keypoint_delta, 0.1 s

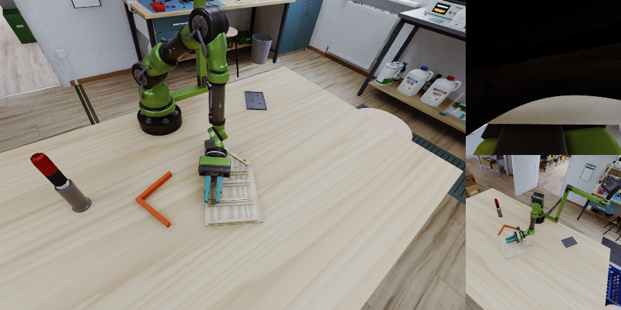R -17 539 312, -2 28 -96, 100 0 -2, 22. Camera 584, 6 74 67, 100 -8 0

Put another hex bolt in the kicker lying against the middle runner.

R498495500500500501500500501
